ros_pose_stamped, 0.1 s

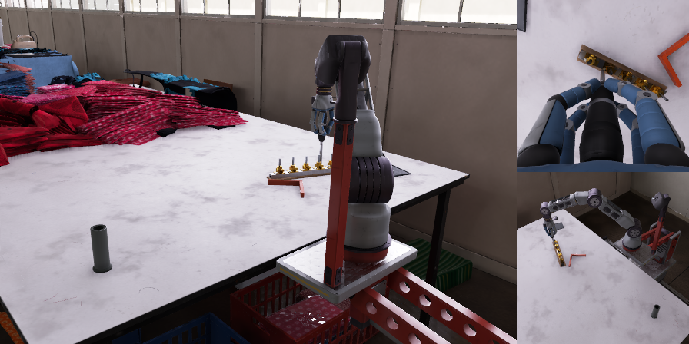R 842 -434 176, 0 -1 -100, -12 99 -1, 5, tips 19 -11 146, 18 10 145, -18 10 145, -18 -12 146. Base. Camera -368 975 635, 71 -63 -33, -66 -75 2
pose: {position: {x: 0.8420, y: -0.4345, z: 0.1756}, orientation: {x: 0.060, y: -0.998, z: 0.007, w: 0.001}}
gripper: {position: 0.0048}
thumb: {thumb_x: 0.0188, thumb_y: -0.0106, thumb_z: 0.1457}
index: {index_x: 0.0184, index_y: 0.0101, index_z: 0.1453}
middle: {middle_x: -0.0184, middle_y: 0.0104, middle_z: 0.1454}
ring: {ring_x: -0.0184, ring_y: -0.0116, ring_z: 0.1456}
base: {forward: 0.0000, left: 0.0000, turn_left: 0.000}

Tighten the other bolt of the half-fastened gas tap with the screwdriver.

pose: {position: {x: 0.8403, y: -0.4341, z: 0.1767}, orientation: {x: 0.060, y: -0.998, z: 0.007, w: 0.000}}
gripper: {position: 0.0000}
thumb: {thumb_x: 0.0157, thumb_y: 0.0051, thumb_z: 0.1379}
index: {index_x: 0.0264, index_y: -0.0119, index_z: 0.1334}
middle: {middle_x: -0.0104, middle_y: -0.0126, middle_z: 0.1334}
ring: {ring_x: -0.0104, ring_y: 0.0123, ring_z: 0.1328}
